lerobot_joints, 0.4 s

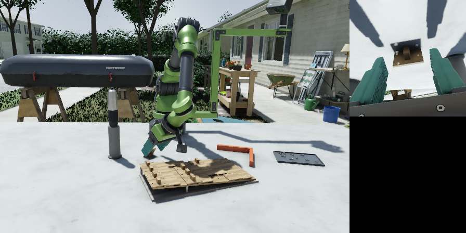R joints -20 40 -17 107 -38 80 127, 310 -47 36, -46 -45 -76, 70 -72 0, 60. Camera 1157 4 359, -97 2 -24, 2 100 1
{"j1.pos": -20.2, "j2.pos": 39.8, "j3.pos": -16.6, "j4.pos": 106.6, "j5.pos": -37.7, "j6.pos": 80.0, "j7.pos": 127.2, "grip.pos": 64}

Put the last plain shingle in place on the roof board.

{"j1.pos": -19.8, "j2.pos": 40.7, "j3.pos": -16.6, "j4.pos": 107.7, "j5.pos": -36.9, "j6.pos": 77.4, "j7.pos": 128.4, "grip.pos": 64}
